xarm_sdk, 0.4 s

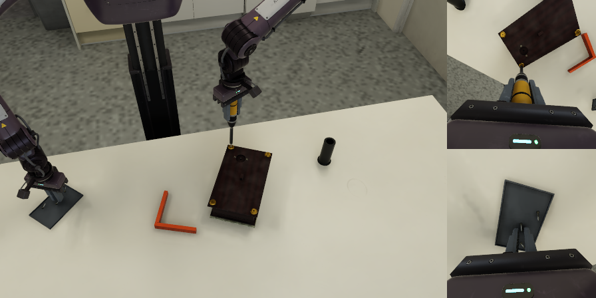R 367 -365 26, 0 0 -100, -40 -92 0, 11. L 329 229 245, 0 -1 -100, 46 -89 1, 30. Base. Camera 1161 30 1100, -63 13 -77, 21 98 -1
right.set_servo_cartesian([367.2, -365.1, 26.0, 180.0, 0.2, -23.5])
right.set_gripper_position(85)
left.set_servo_cartesian([328.6, 228.7, 244.8, 179.5, 0.2, 27.1])
left.set_gripper_position(233)
base.move(0.0, 0.0, 0.0)

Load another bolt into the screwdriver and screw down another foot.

right.set_servo_cartesian([367.1, -365.1, 26.0, 179.9, 0.2, -23.5])
left.set_servo_cartesian([329.6, 225.8, 245.1, 179.6, 0.2, 27.1])
left.set_gripper_position(0)
base.move(0.1, 0.1, 0.0)
